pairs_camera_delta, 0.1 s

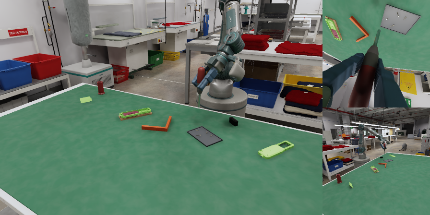R 177 -94 1018, -61 79 1, 48 38 -79, 32. Base. Camera 588, -2 -90 -43

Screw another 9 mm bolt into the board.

position x=+7 y=+44 z=+19 rotation rx=-0.3 ry=+1.2 rz=+0.2 grip=-12 | base forward=+0 left=+0 turn_left=+0.0
